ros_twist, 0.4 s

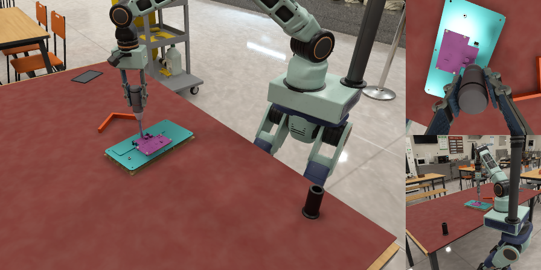R 485 -390 185, 0 1 -100, 53 -85 -1, 36. Base. Camera 1048 390 671, -63 -54 -56, -65 76 -1

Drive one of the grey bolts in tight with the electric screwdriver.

twist: {linear: {x: 0.000, y: 0.000, z: -0.020}, angular: {x: 0.00, y: 0.00, z: 0.00}}
gripper: {position: 0.020}
cmd_vel: {linear: {x: 0.000, y: 0.000}, angular: {z: 0.000}}
